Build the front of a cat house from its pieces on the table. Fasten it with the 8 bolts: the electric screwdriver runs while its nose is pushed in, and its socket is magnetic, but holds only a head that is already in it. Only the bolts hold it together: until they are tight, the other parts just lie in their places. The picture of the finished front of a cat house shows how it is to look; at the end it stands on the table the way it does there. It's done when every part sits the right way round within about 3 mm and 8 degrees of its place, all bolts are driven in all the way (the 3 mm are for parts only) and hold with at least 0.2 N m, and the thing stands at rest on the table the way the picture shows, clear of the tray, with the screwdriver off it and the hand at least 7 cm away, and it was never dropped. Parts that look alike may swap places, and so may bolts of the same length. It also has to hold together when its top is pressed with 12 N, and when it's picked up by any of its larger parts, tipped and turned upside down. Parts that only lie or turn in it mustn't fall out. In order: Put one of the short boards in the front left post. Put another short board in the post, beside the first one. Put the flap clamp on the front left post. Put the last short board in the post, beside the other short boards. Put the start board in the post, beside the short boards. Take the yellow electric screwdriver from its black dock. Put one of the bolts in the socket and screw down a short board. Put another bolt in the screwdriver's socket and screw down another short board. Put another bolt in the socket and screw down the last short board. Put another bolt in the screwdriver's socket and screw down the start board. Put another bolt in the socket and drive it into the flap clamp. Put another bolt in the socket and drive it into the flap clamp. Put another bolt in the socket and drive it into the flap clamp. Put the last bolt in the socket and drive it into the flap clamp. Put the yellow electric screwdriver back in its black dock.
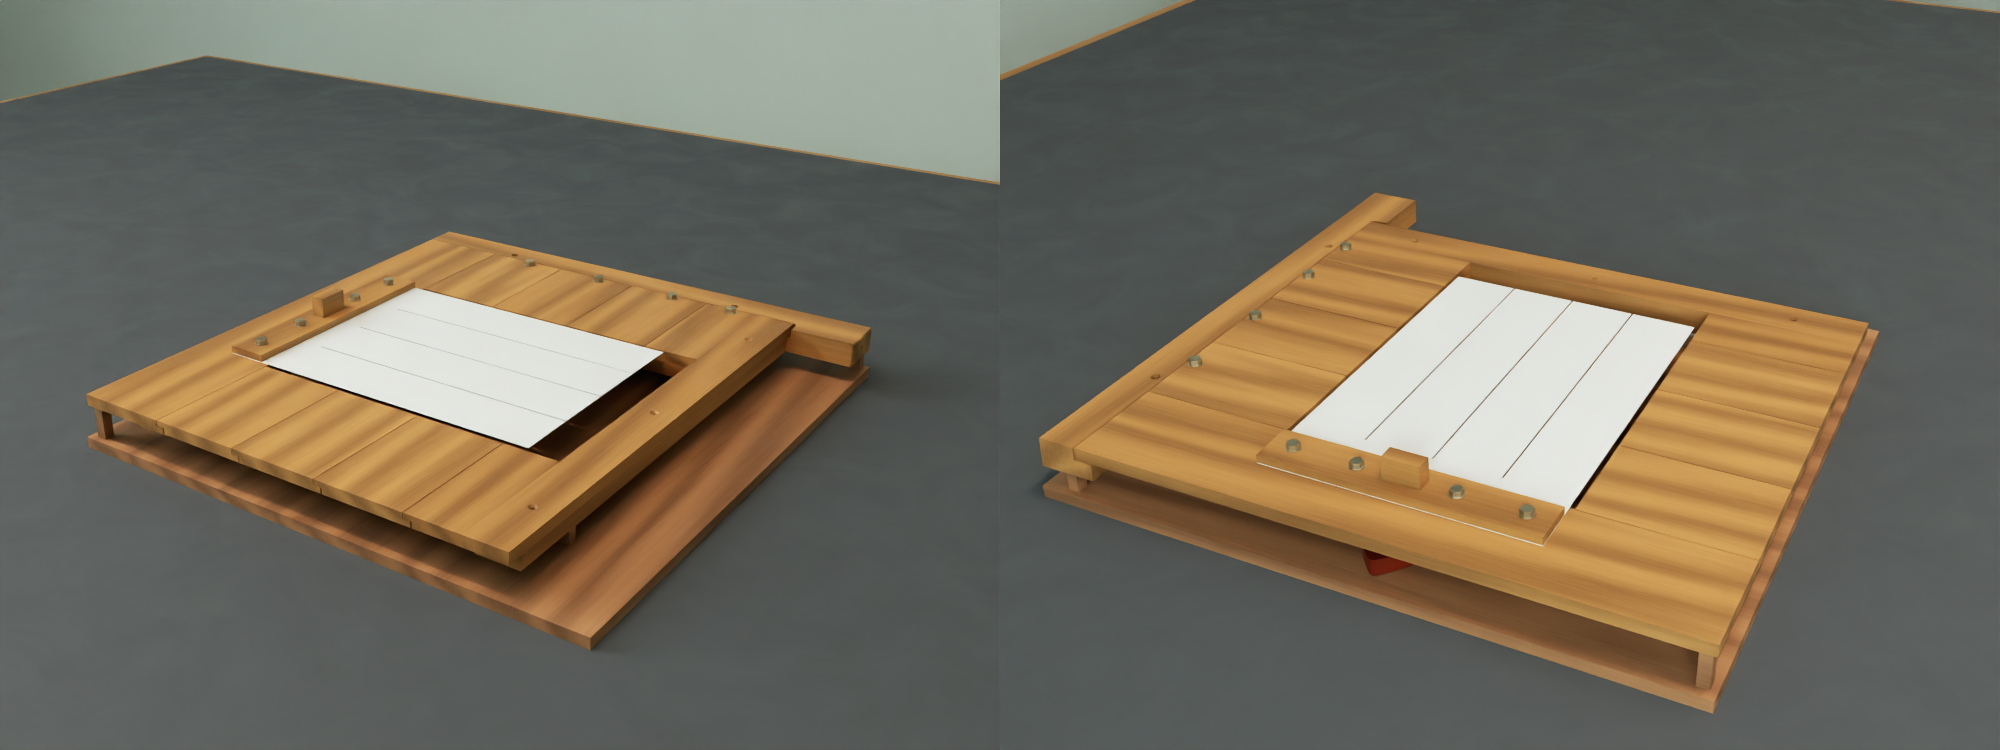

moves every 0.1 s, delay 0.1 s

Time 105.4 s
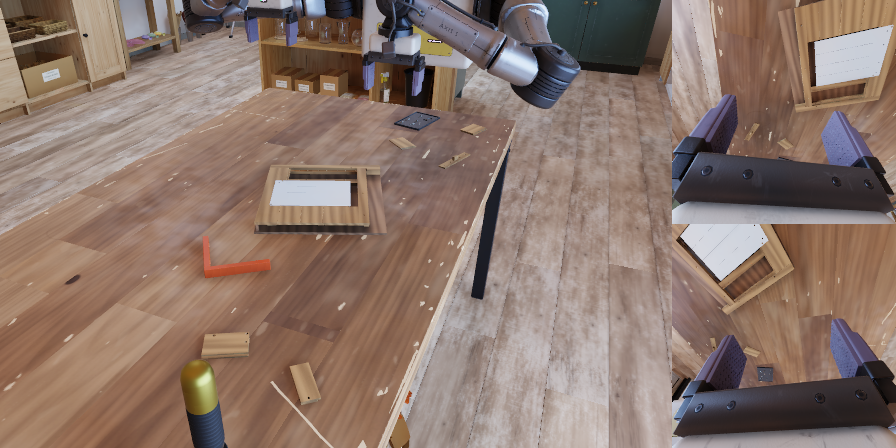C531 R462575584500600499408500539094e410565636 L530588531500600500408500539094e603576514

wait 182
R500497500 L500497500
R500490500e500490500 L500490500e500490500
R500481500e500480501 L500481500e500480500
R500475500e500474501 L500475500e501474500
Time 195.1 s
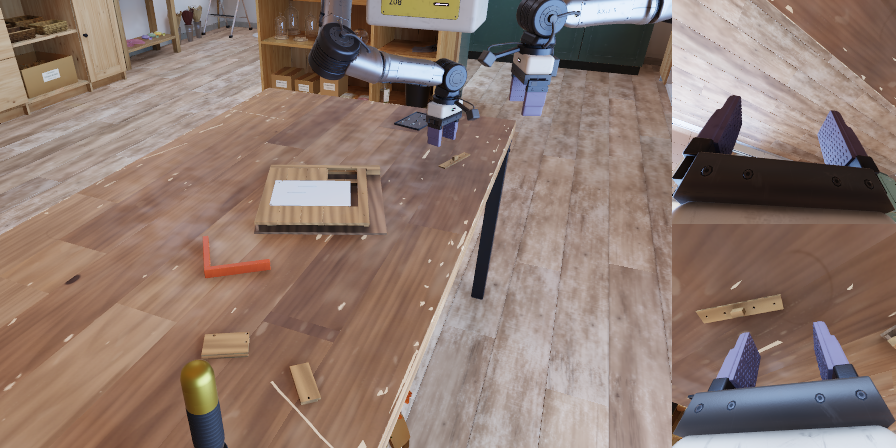C531 R573645601501600499431500428060e499578574 L600596525500600500501500600085e678543546

R500500500
hold
hold
B498500500
B488501500
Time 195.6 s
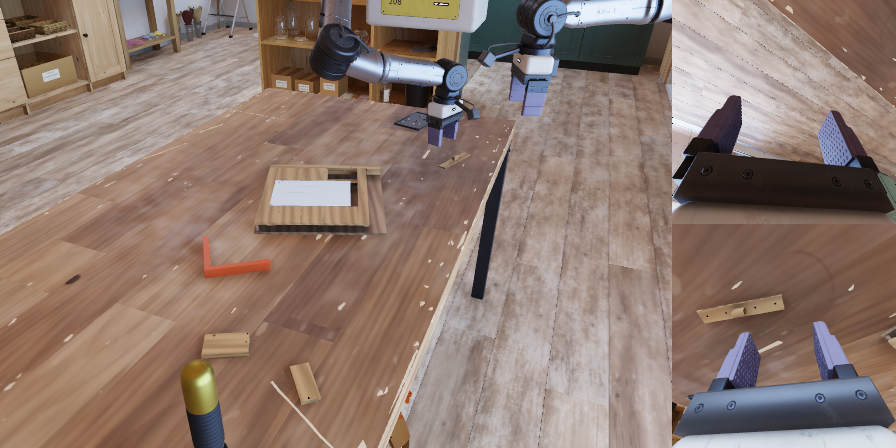C531 R573645601501600499431500428060e499578574 L600596525500600500501500600085e678543546

B472501500
B460500501
B457500501
B464501500
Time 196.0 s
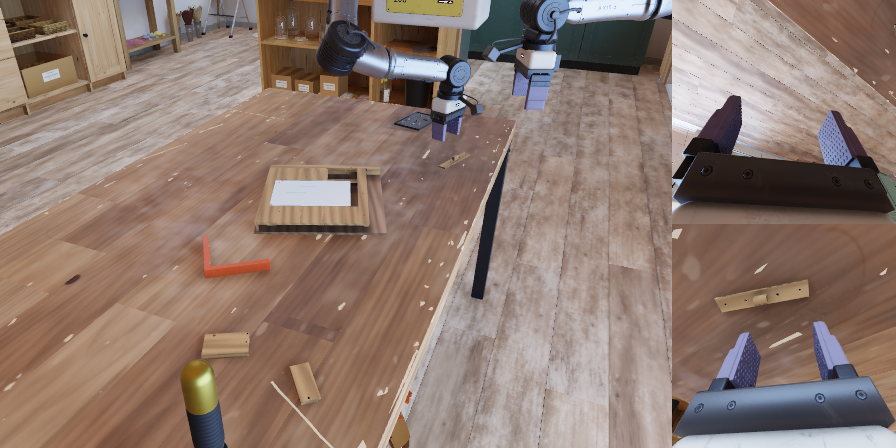C531 R580645616501600500431500428060e505579588 L606596540500600500501500600085e684543560

B479501500
hold
hold
hold
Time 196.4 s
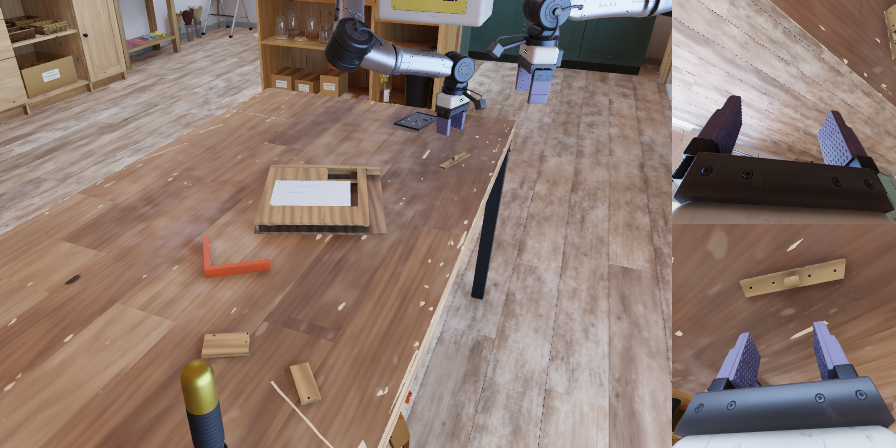C531 R582645620501600499431500428060e508578593 L608596544500600499501501600085e687543565

hold
hold
hold
hold
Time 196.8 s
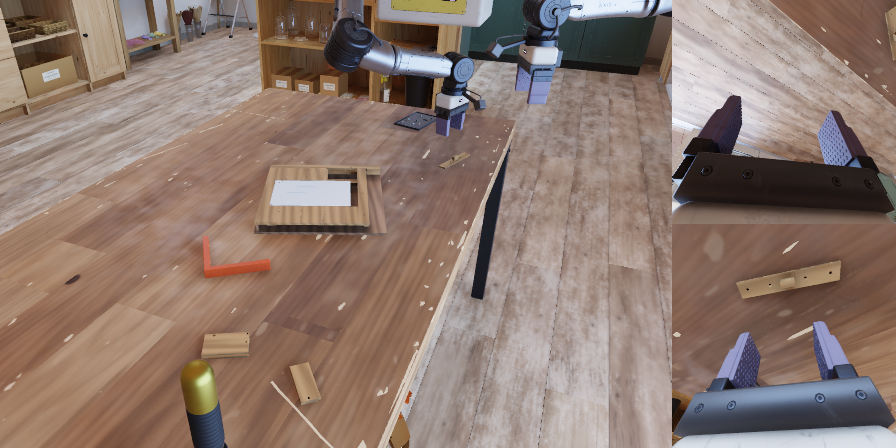C531 R582645620501600499431500428060e508578593 L608596544500600500501500600085e686543565

hold
hold
hold
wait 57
R501503498500500500495
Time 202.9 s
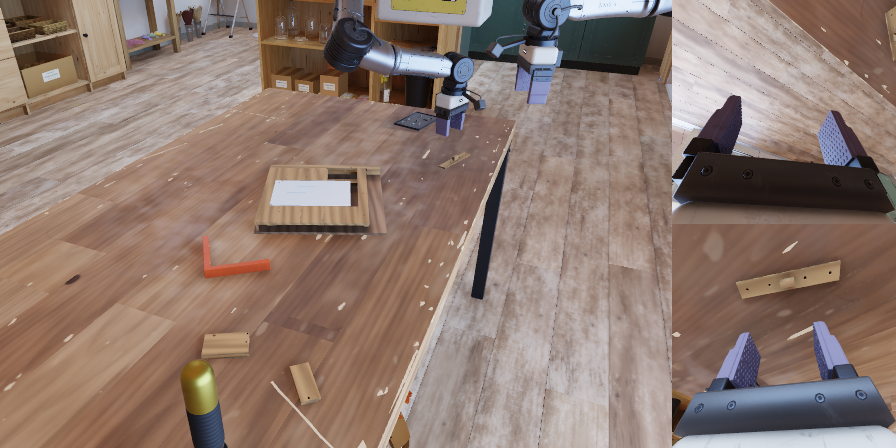C531 R582645620501600499431500428060e508578593 L608596544500600500501500600085e686543565

R503510495e498514507
R506518490e498522512
R507527485500499500500
R508530482500499499495e503521513
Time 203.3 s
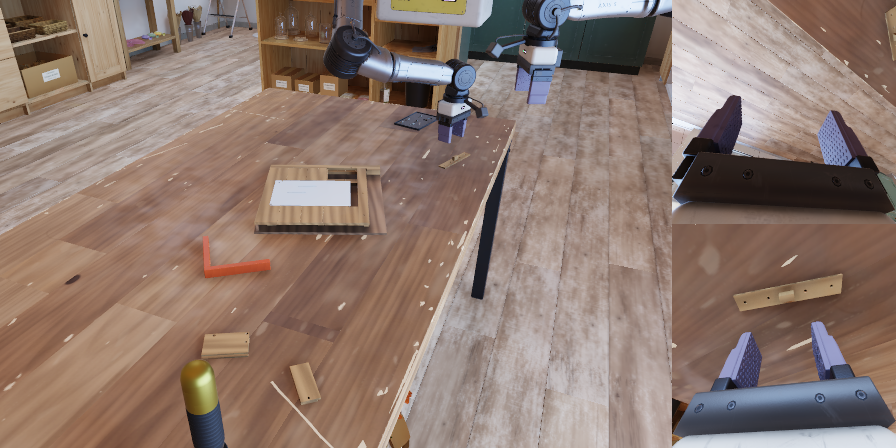C531 R584653616500600500431500427055e508585596 L608596544500600500501500600085e686543565

R507528486e501524516
R504522493500500500495
R502513498
R501506499499500500495
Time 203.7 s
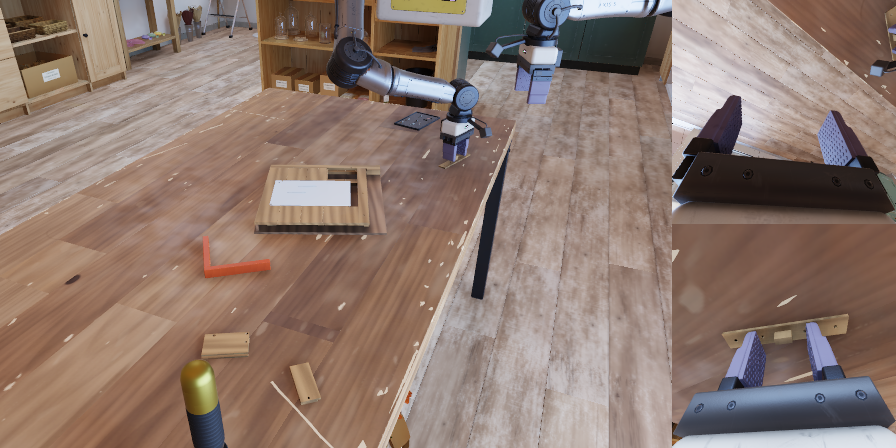C531 R586662612501600500432501427047e509592601 L608596544500600500501500600085e686543565

hold
R499500501500500500495
hold
R500500500500500500495
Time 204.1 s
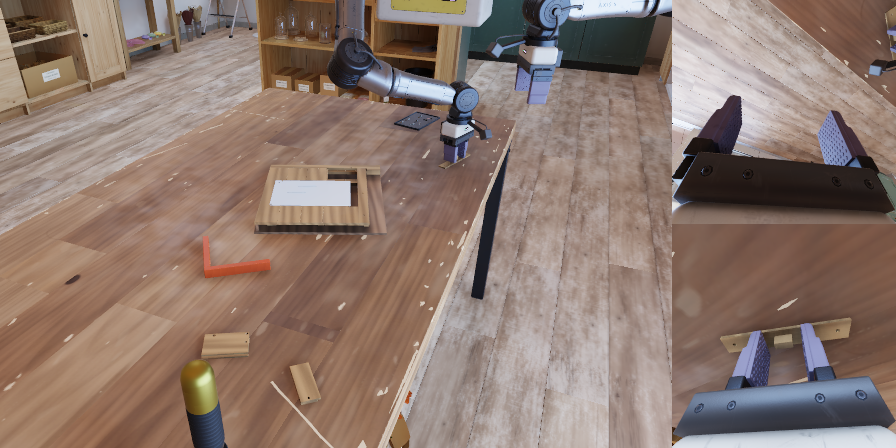C531 R586663612501600500432500427037e509592601 L608596544500600500501500600085e686543565

hold
R500500500500500500495
hold
R500500500500500500495
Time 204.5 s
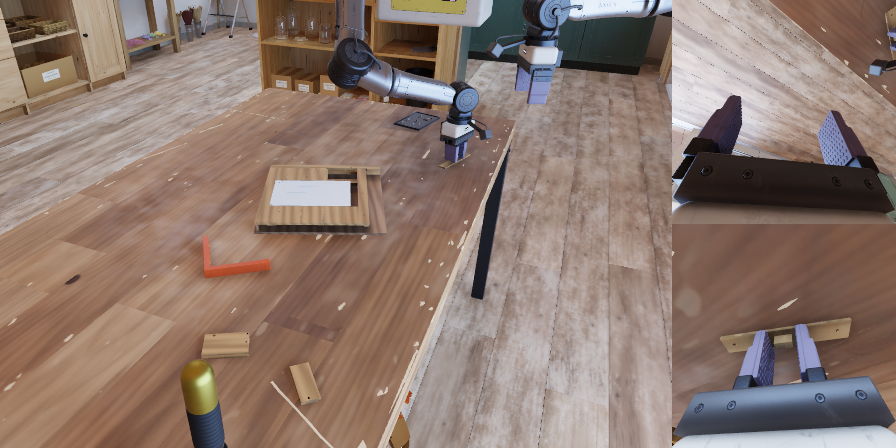C531 R586663612501600499431500427027e509592601 L608596544500600500501500600085e686543565

hold
R500500500500500500495
hold
R500500500500500500495
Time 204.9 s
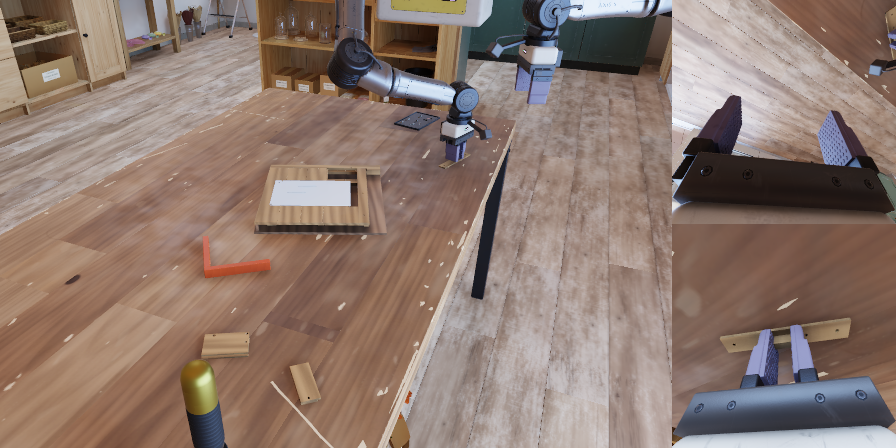C531 R586663612501600499431500427018e509592601 L608596544500600500501500600085e686543565

hold
hold
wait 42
R500496500
R500492500
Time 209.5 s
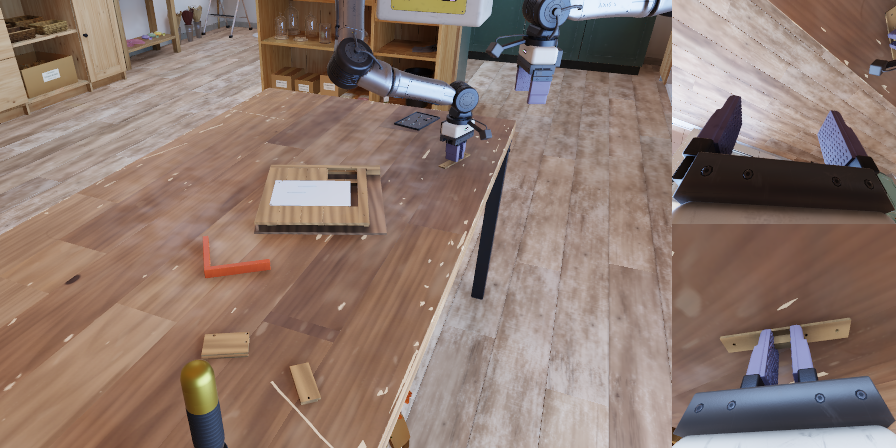C531 R586662612501600499431500427017e509592601 L608596544500600500501500600085e686543565

R496486497500502500500
R490481494500506500500
R478482489500512500500e474494499
R468485484500517500500
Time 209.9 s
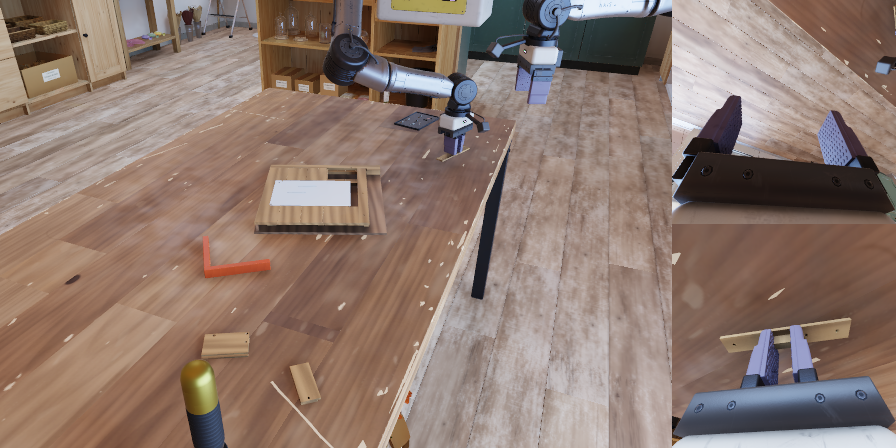C531 R581655609501600499425500434017e503589599 L608596544500600500501500600085e686543565

R461489480500521500500
R459492477500524500500
R458492476500525500500
R457491476500525500500
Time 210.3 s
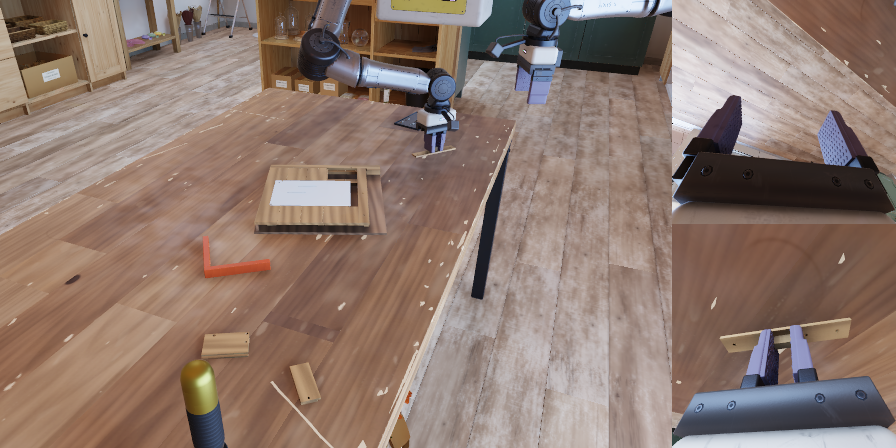C531 R564651599501600499407500464017e484585602 L608596544500600500501500600085e686543565

R456491477500525500500
R455491478500524500500e461493517
R455492478500524500500
R454494478500525500500
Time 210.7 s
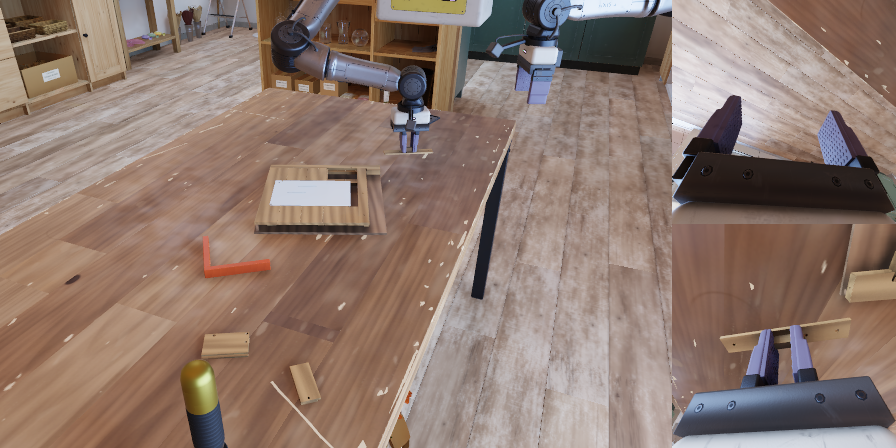C531 R544647589501600499400501501017e467582609 L608596544500600500501500600085e686543565

R453494478500525501500
R454494478500525501500
R456495477500525500500
R457497477500525500500
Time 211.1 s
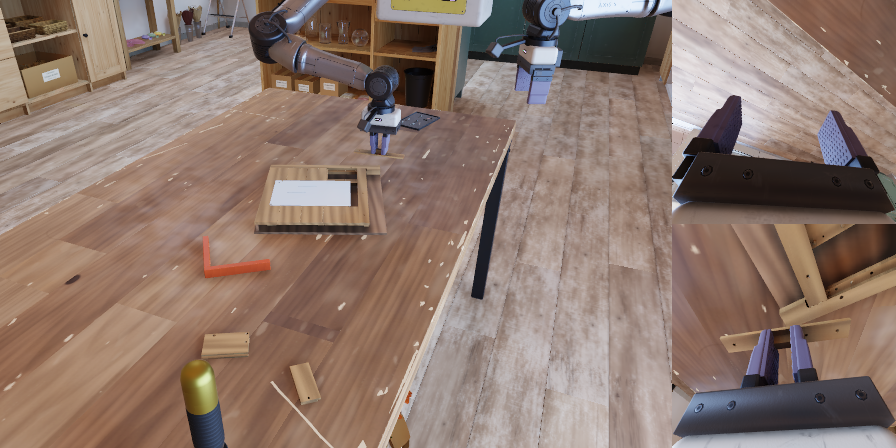C531 R524644579500600499408500539017e454578616 L608596544500600500501500600085e686543565

R457499477500525500500
R457501477500525500500
R457500477500525500500
R457499479499525501500
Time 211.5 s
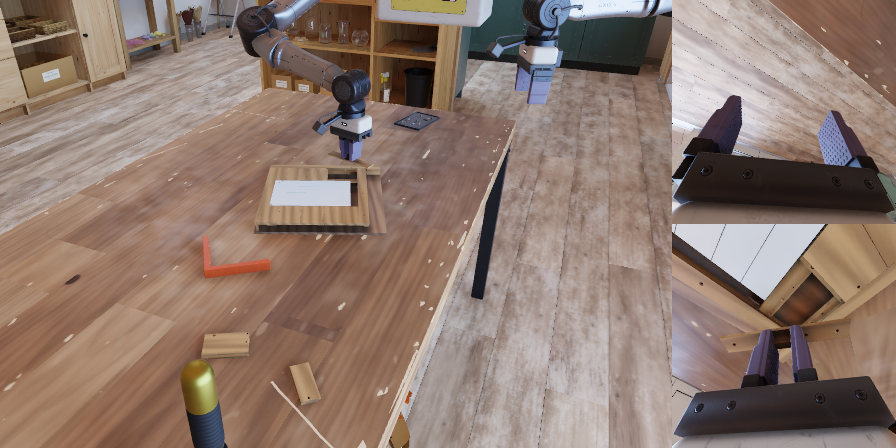C531 R505644568500600500430500571017e447576622 L608596544500600500501500600085e686543565

R457500479499525501500
R457501478500525500500
R456501477500525500500
R456501476500525501500
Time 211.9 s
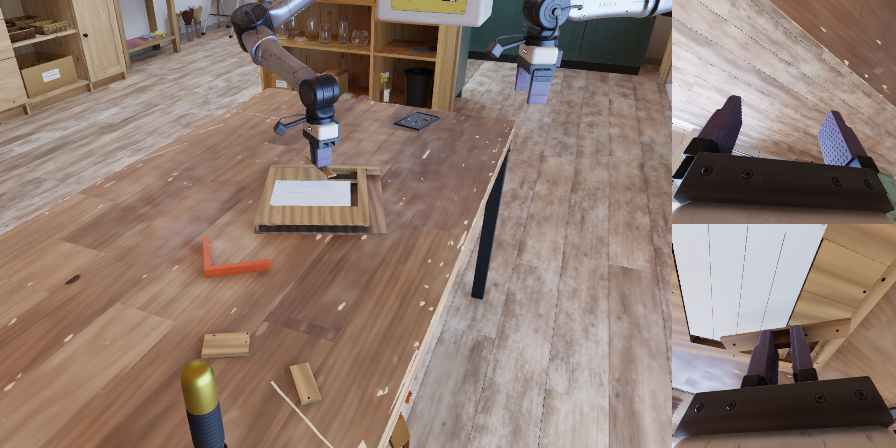C531 R486644558500600500462500592017e445574625 L608596544500600500501500600085e686543565

R456504477500524501500
R459507478499523500500
R468511483499518500500
R478513487500512501500
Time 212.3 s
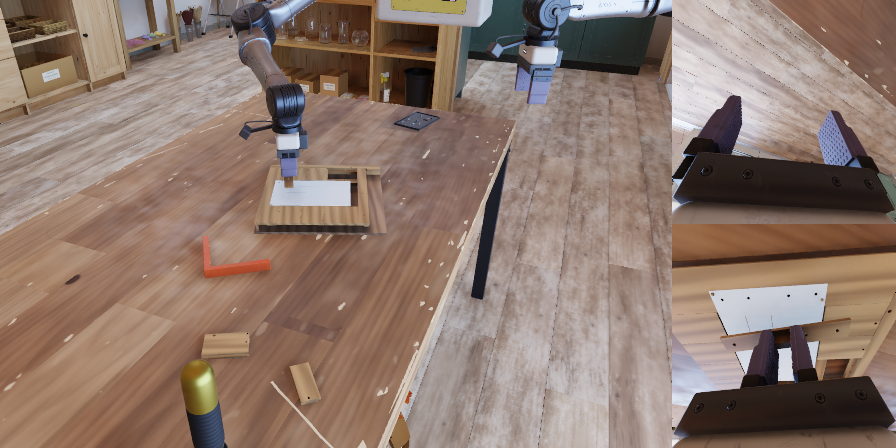C531 R468647549500600500495500600017e446575623 L608596544500600500501500600085e686543565

R488513492500507501500
R496511496
R499506499
hold
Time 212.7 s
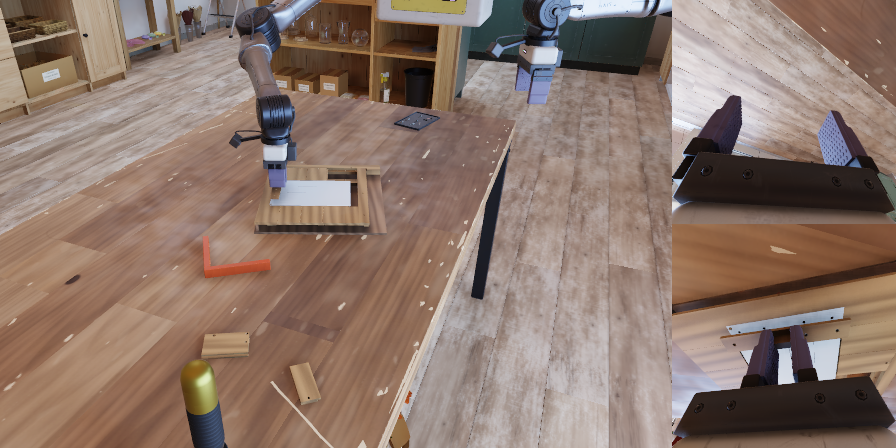C531 R465651547499600500501500600017e449577621 L608596544500600500501500600085e686543565

hold
hold
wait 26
R500502500
R499505501
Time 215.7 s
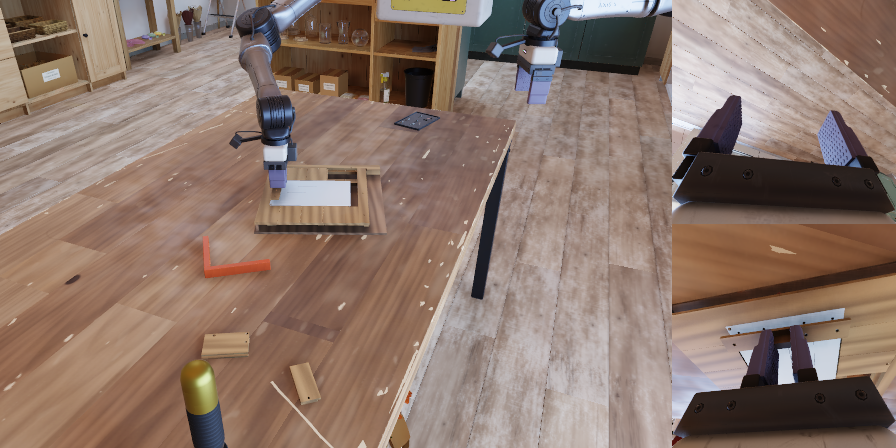C531 R465652546499600500501500600017e449577621 L608596544500600500501500600085e686543565

R499507501500500501500
R499506500
R499504499
R499503500
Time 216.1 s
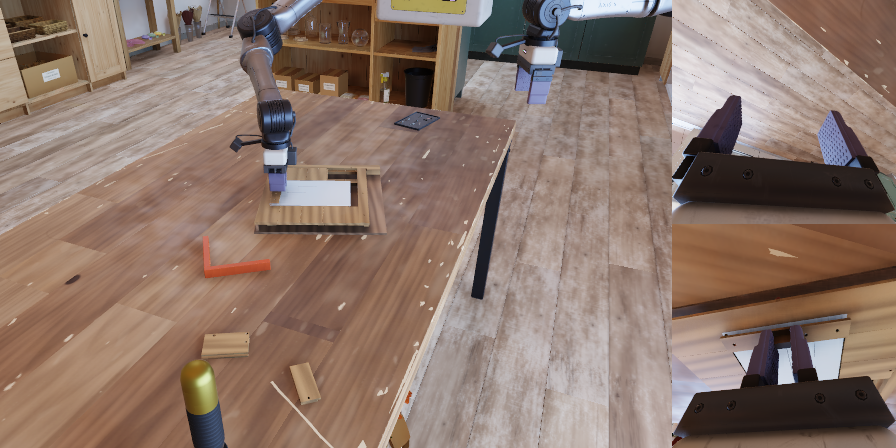C531 R465654547498600500501500600017e450578621 L608596544500600500501500600085e686543565

R499502501
R500502500
R500502500
hold
